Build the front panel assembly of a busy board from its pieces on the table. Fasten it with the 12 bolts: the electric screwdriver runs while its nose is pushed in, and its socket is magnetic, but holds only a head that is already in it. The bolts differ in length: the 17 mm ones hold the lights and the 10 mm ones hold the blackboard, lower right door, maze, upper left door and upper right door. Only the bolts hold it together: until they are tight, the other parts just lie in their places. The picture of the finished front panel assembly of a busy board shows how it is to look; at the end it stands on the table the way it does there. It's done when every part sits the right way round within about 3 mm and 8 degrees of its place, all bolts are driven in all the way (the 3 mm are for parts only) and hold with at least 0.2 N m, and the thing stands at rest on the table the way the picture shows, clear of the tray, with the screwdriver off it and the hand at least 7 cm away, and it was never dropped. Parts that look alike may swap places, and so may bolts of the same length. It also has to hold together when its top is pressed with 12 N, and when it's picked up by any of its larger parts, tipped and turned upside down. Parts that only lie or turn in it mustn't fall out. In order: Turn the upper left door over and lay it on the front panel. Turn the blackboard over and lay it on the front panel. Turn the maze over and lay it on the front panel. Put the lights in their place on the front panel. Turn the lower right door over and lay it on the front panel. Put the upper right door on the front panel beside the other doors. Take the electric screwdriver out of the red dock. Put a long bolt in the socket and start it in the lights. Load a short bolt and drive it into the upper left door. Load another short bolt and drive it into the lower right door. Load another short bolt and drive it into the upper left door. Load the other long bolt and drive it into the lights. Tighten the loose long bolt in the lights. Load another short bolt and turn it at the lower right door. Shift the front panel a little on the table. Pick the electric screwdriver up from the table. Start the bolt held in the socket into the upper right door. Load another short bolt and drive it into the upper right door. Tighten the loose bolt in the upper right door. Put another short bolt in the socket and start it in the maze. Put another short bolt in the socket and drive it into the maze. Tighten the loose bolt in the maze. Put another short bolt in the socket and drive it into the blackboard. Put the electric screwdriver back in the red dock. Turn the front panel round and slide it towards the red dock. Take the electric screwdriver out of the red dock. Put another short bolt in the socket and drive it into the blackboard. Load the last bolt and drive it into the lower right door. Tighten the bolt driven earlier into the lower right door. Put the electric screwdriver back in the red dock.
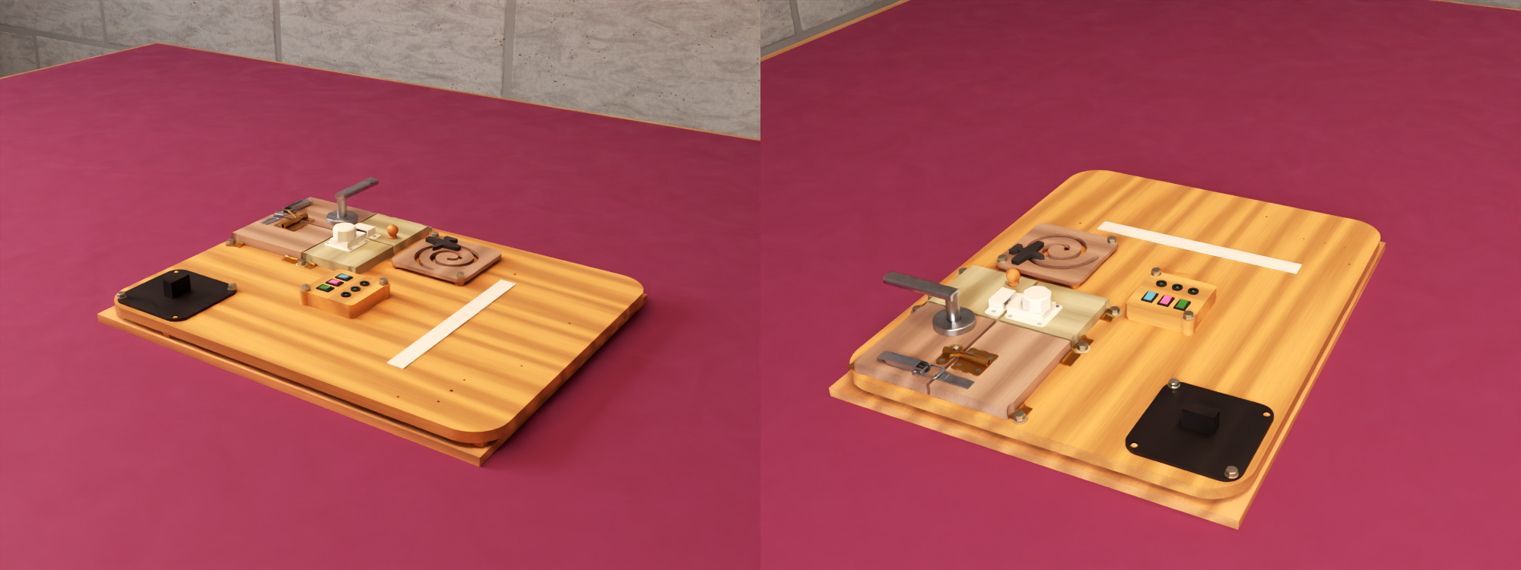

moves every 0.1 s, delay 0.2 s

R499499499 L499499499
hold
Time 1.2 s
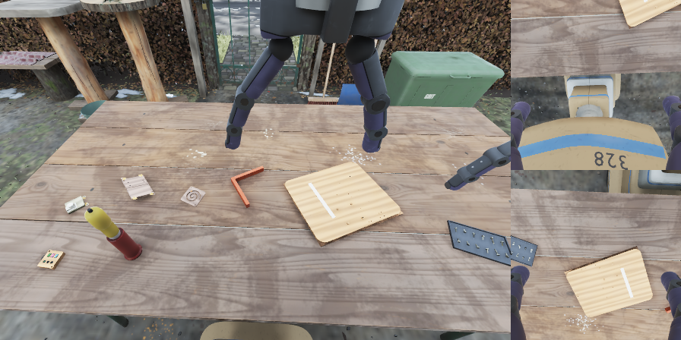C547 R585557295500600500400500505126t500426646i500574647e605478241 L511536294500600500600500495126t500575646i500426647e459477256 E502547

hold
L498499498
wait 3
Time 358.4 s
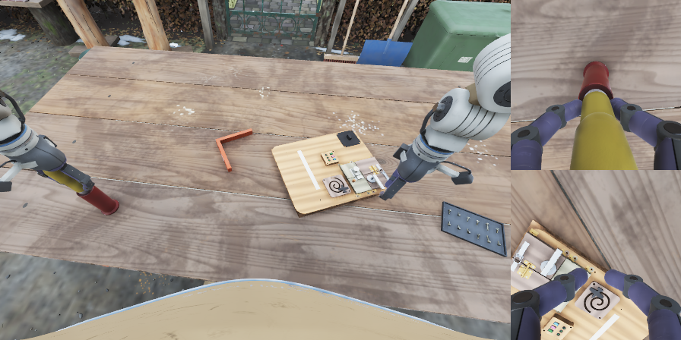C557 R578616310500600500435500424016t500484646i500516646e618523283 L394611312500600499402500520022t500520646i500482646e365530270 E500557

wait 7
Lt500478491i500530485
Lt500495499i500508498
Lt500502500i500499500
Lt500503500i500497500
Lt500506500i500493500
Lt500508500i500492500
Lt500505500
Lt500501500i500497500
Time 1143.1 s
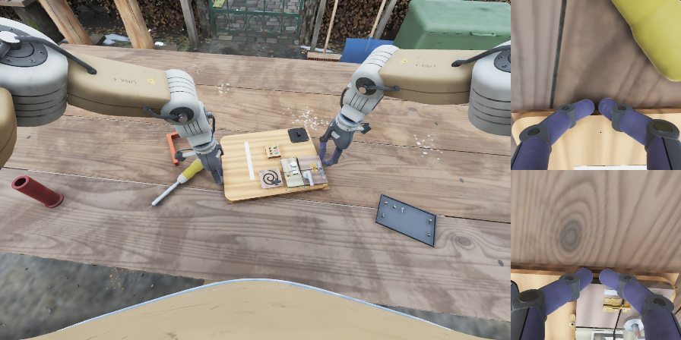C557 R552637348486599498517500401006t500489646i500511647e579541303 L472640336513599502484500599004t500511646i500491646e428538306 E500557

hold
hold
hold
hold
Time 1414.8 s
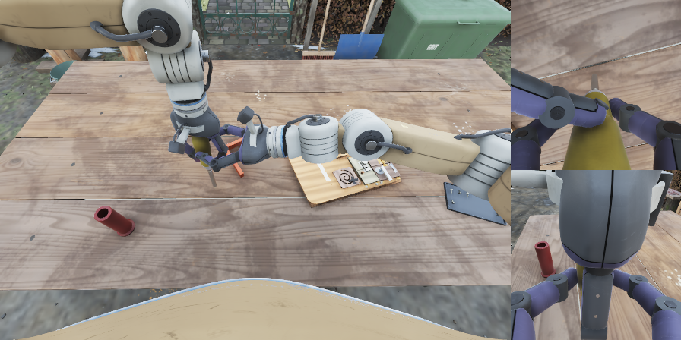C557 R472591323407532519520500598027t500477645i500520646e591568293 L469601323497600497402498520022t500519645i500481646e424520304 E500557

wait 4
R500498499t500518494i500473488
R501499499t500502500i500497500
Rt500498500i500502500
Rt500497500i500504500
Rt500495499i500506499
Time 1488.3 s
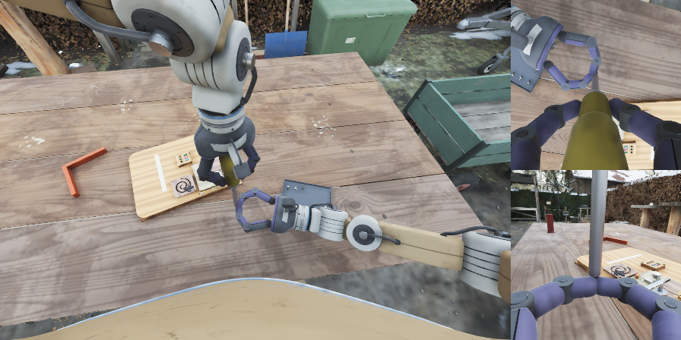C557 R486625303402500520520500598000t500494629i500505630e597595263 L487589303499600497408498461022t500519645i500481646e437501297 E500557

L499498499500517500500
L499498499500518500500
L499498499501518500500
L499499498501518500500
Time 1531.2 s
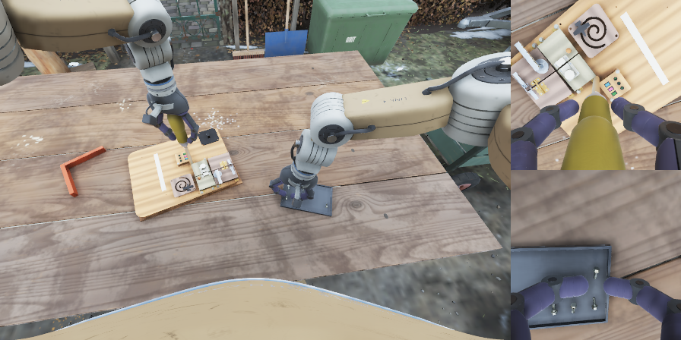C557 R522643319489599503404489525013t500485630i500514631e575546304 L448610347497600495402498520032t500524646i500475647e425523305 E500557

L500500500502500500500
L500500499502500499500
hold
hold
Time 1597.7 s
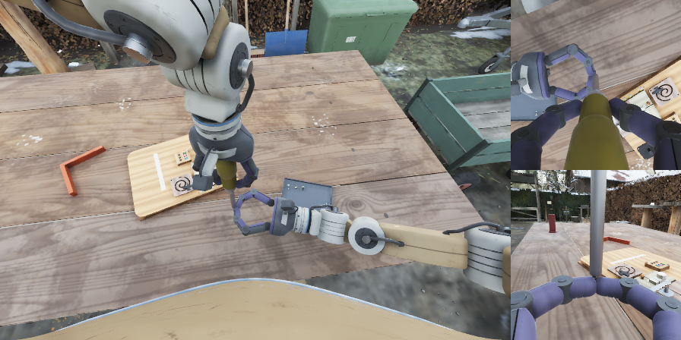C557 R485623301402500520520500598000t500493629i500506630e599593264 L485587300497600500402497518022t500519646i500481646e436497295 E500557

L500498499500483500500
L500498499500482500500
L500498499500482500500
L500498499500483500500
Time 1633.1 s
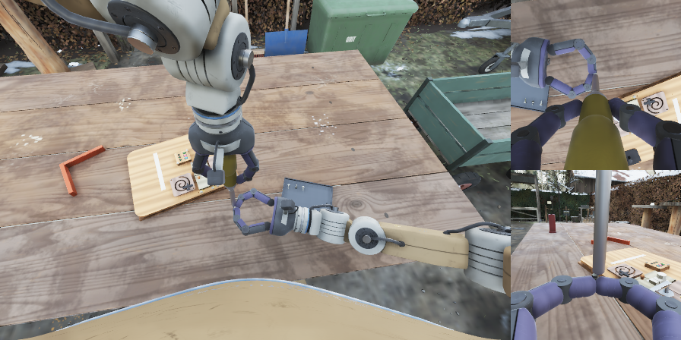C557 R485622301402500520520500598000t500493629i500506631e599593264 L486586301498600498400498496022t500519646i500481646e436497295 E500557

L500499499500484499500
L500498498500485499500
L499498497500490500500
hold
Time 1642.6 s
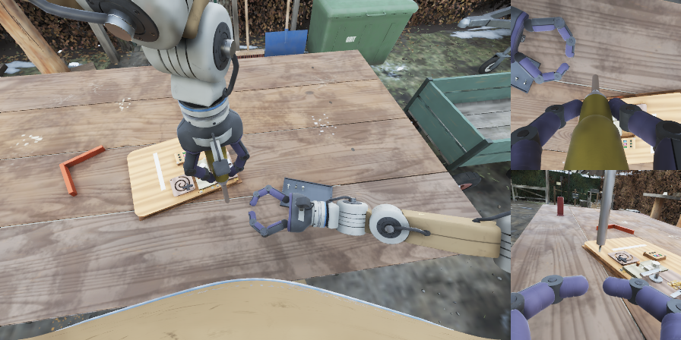C557 R496623301402513512511490599012t500485630i500514631e608584268 L480586304498600498405498469022t500519646i500481646e430498296 E500557

R526503506512485477500 L461509525500519500500
R526504506511485477500 L462509524501519500500
R526504506511483477500 L465511522501518501500
R526504506511483477500e491465526 L471514517501515501500
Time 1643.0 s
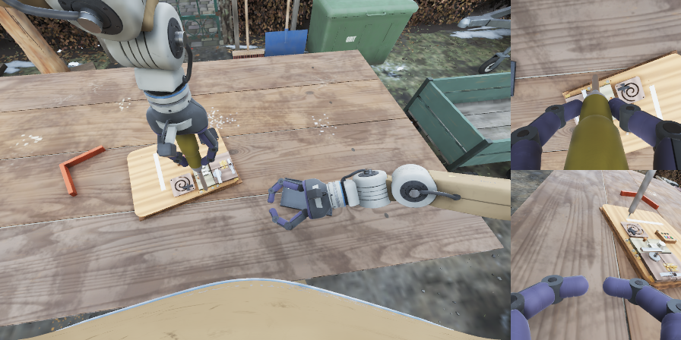C557 R508626303410543499486474595012t500485630i500514631e614570277 L465590315498600497400498496021t500519646i500481646e419500296 E500557

R526503506511483477500 L480517512501510500500
R526504506511482477500 L489518506500505500500
R525504505510482477500 L496516501
R525504505510482477500 L499511499501501501500e504506504
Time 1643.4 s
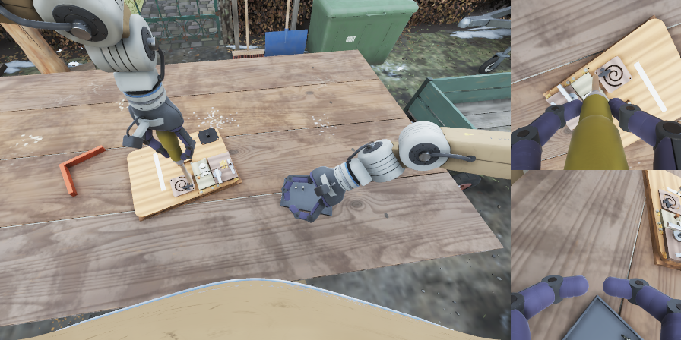C557 R519629306427568490459468585012t500485630i500514631e612556286 L453596323498600498401498517021t500519646i500481646e412504297 E500557

R525504505509482477500 L499506499
R524505505509482478500
R524506505508482477500
R525506505508482477500 L500497498
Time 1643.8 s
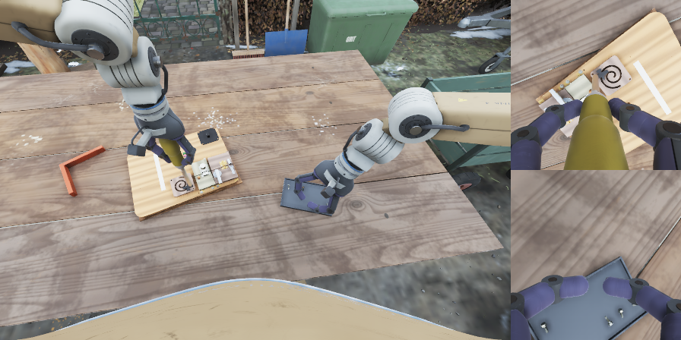C557 R531632308456589486429475566012t500485630i500514631e604545294 L452603324497600499402498520021t500519646i500481646e413507298 E500557

R523506505507482478500
R521508504506483480500
R517511503505487483500
R511513501504491488500 L500498499500500499500
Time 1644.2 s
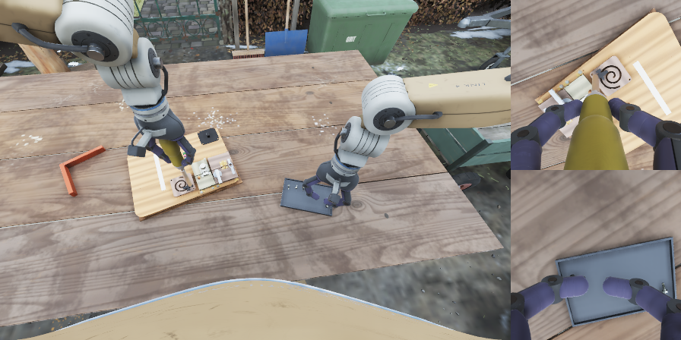C557 R543635311489599490410495543012t500485630i500514631e593540300 L452603324497600499402497520021t500519646i500481646e413507298 E500557

R506512500502495493500
R503510499501498497500e490504502
R501506499
hold
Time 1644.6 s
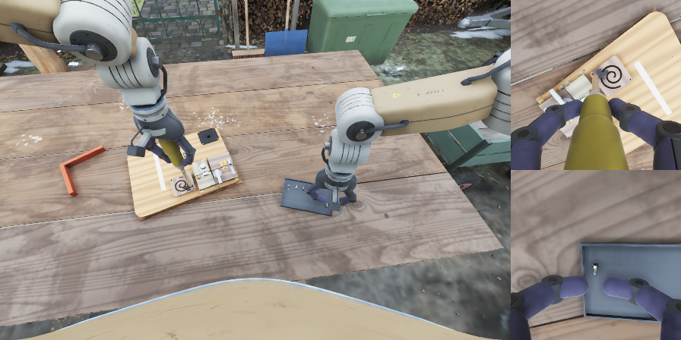C557 R550640313512599496405512527012t500485630i500514631e584541303 L452603324498600499402498520021t500519646i500481646e412507298 E500557

hold
R500499499
hold
hold
hold
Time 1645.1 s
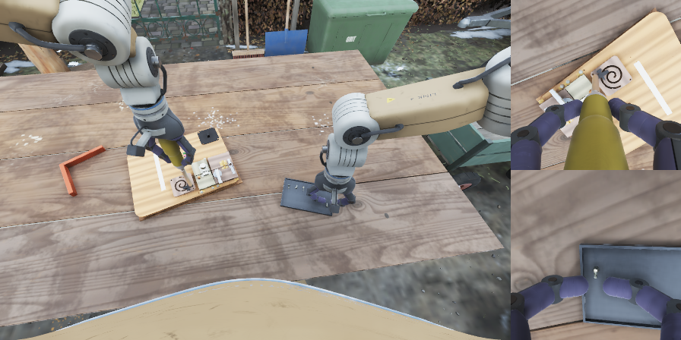C557 R550642313513599497405513527012t500485630i500514631e583541303 L452603324498600499402498520021t500519646i500481646e412507298 E500557

hold
hold
hold
hold
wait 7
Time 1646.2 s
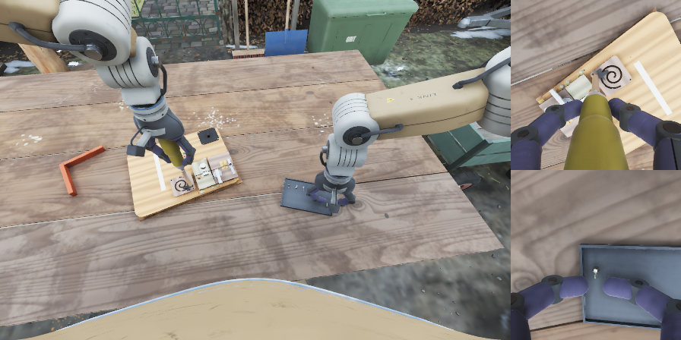C557 R550642313513599497405513527012t500485630i500514631e583541303 L452603324498600499402498520021t500519646i500481646e412507298 E500557

hold
hold
hold
hold
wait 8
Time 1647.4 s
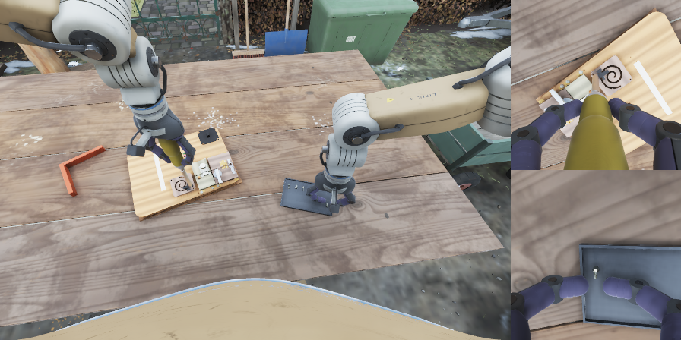C557 R550642313513599497405513527012t500485630i500514631e583541303 L452603324498600499402498520021t500519646i500481646e412507298 E500557

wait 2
L502499498
L503501498
L503501497
L502501498
L501502498
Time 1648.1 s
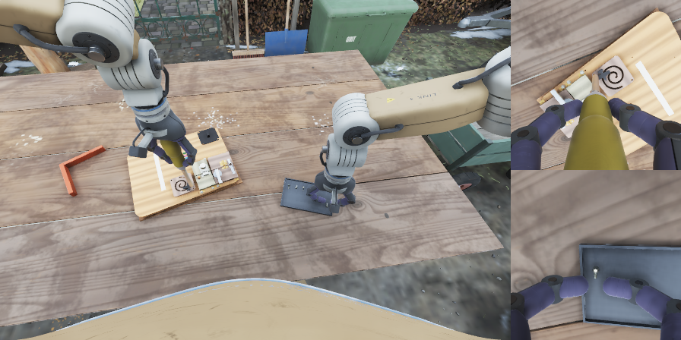C557 R550642313513599497405513527012t500485630i500514631e583541303 L452604324498600499402498520021t500519646i500481646e413507299 E500557

L500502499
L500501499
L500500499
L500499499
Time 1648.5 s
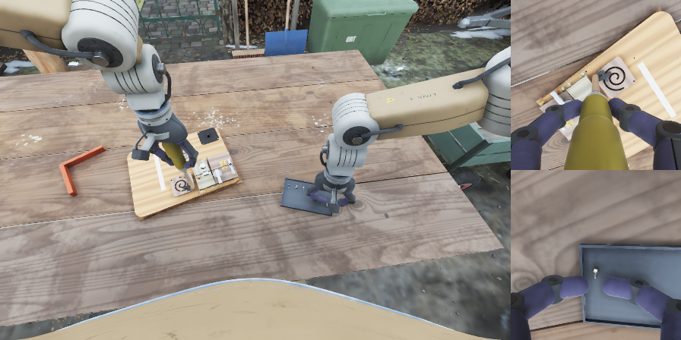C557 R550642313513599497405513527012t500485630i500514631e583541303 L453606323498600499402498520021t500519646i500481646e413509299 E500557

L499499499
hold
L500499499
L500500499
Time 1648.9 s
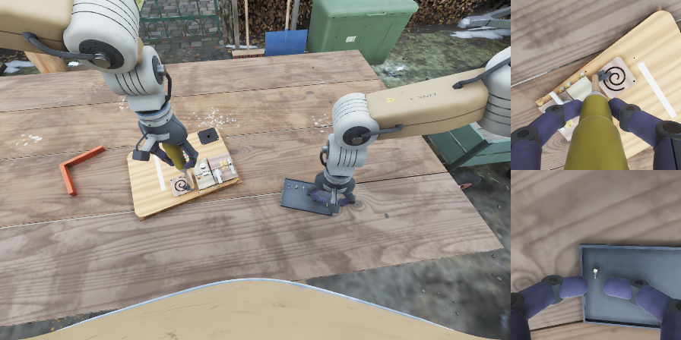C557 R550642313513599497405513527012t500485630i500514631e583541303 L452606323498600499402498520021t500519646i500481646e413509299 E500557

L500500499
hold
hold
hold
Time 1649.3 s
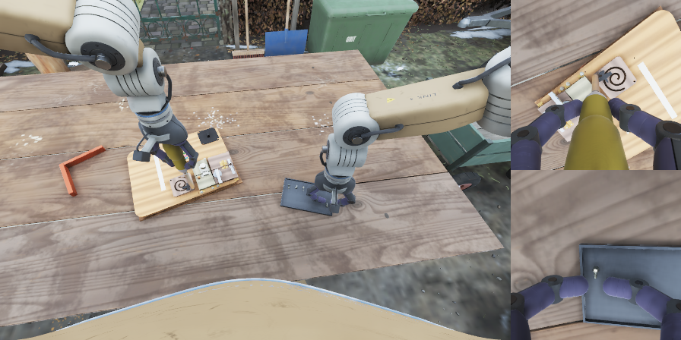C557 R550642313513599497405513527012t500485630i500514631e583541303 L452607324498600499402498520021t500519646i500481646e413509299 E500557

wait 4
L500499499
hold
L500500500i500543473
hold
L499499499
L499499498
hold
L500499497
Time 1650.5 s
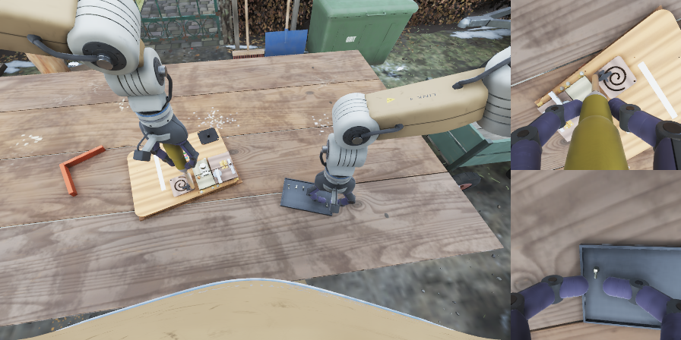C557 R550642313513599497405513527012t500485630i500514631e582541303 L452607324498600498402498520021t500519645i500481646e413510300 E500557

L501499497
L501498498
L501499499
L501499500
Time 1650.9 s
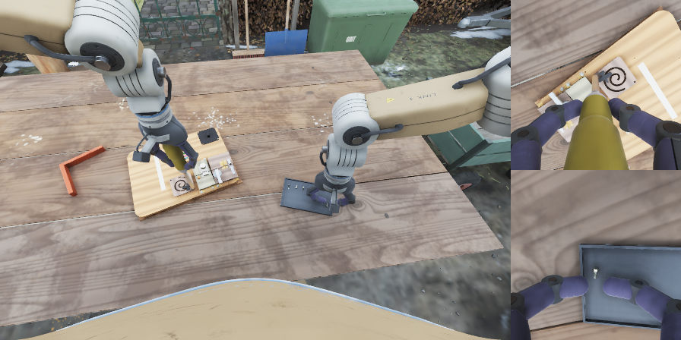C557 R550642313513599497405513527012t500485630i500514631e583541303 L452607323498600499402498520021t500519645i500481646e413510300 E500557

hold
L500499500
hold
hold
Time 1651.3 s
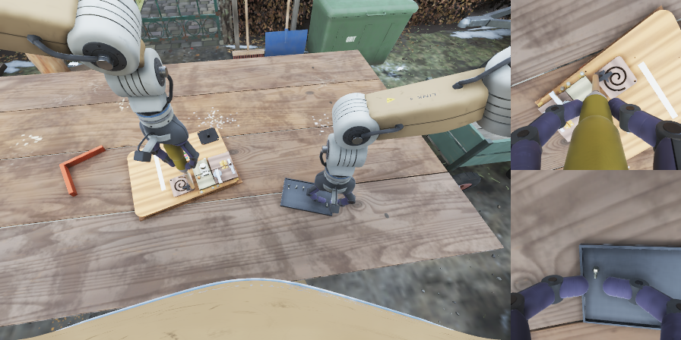C557 R550642313513599497405513527012t500485630i500514631e583541303 L453607324498600499402498520021t500519645i500481646e413510300 E500557

L500499498
hold
hold
hold
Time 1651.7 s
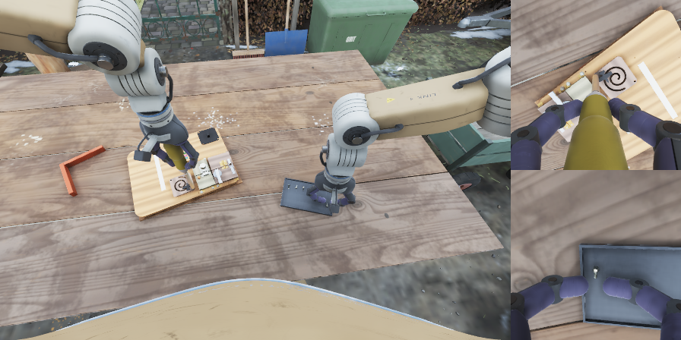C557 R550642313513599497405513527012t500485630i500514631e583541303 L453607324498600498402498520021t500519645i500481646e413510300 E500557

hold
Le486537508
hold
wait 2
L500501498e503497500
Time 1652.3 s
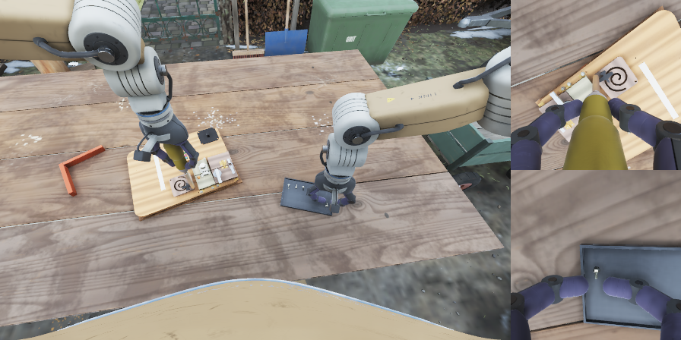C557 R550642313513599497405513527012t500485630i500514631e583541303 L453607324498600499402498520021t500519645i500481646e409518301 E500557

hold
L499501499
L499502499
L499503499
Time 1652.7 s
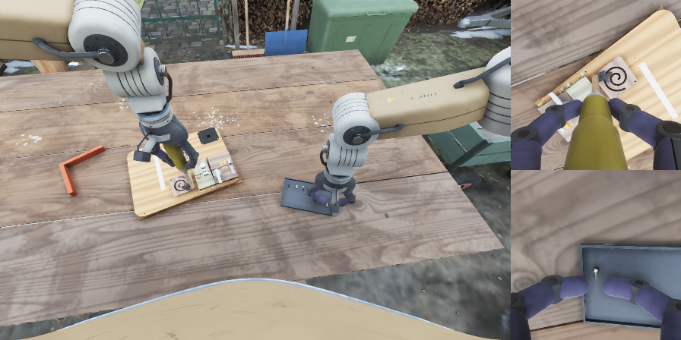C557 R550642313513599497405513527012t500485630i500514631e582541303 L453607324498600499402498520021t500519645i500481646e410517301 E500557

hold
L500502498
Le503499501
hold
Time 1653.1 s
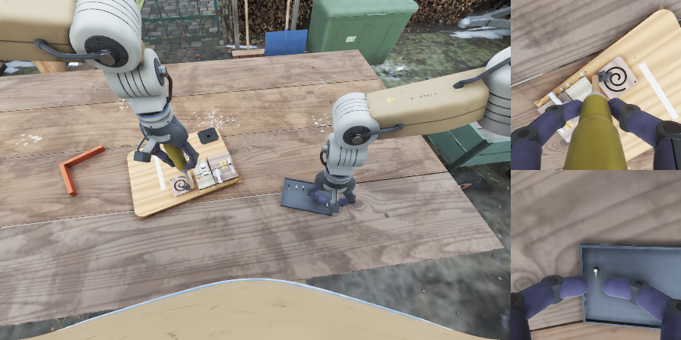C557 R550642313513599497405513527012t500485630i500514631e583541303 L452608324498600499402498520021t500519645i500481646e410518302 E500557

hold
L499502499
hold
hold
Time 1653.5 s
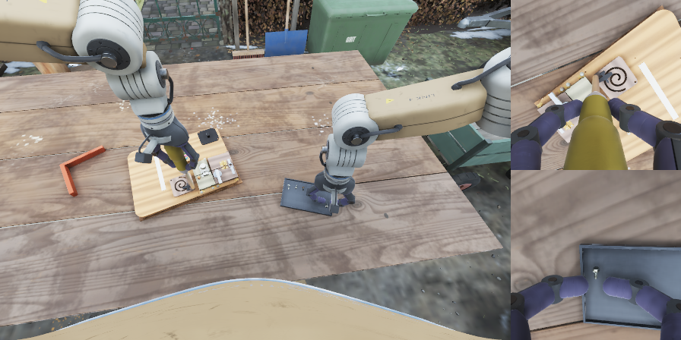C557 R550643313513599497405513527012t500485630i500514631e582542303 L453608324498600499402498520021t500519645i500481646e410517302 E500557

hold
hold
hold
hold
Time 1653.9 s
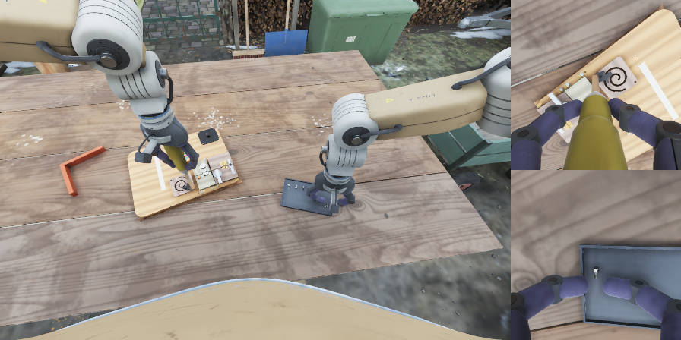C557 R550643313513599497405513527012t500485630i500514631e582541303 L452608324498600499402498520021t500519645i500481646e410517302 E500557

hold
L500500499
L500498499
L500497499
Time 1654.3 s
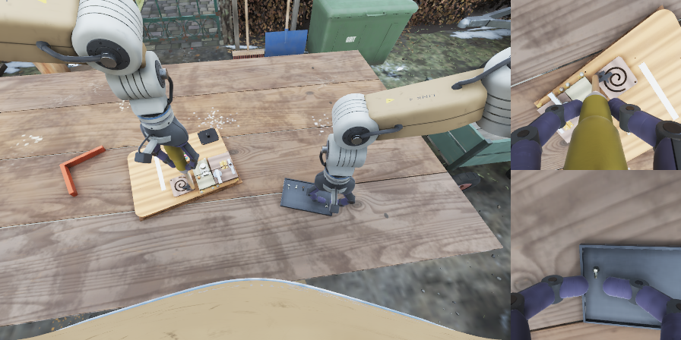C557 R550643313513599497405513527012t500485630i500514631e582541303 L452608324498600499402498520021t500519645i500481646e410517302 E500557

hold
L500498499
hold
hold
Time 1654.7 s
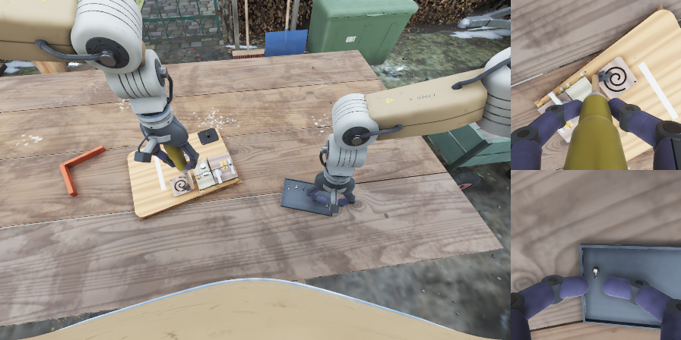C557 R550643313513599497405513527012t500485630i500514631e582541303 L452608324498600498402498520021t500519645i500481646e410517301 E500557

hold
hold
hold
hold
hold
hold
hold
L500498498
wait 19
Lt500472486i500541475
L500498499t500477490i500534482
Lt500484494i500526488
L500497499t500490497i500517493
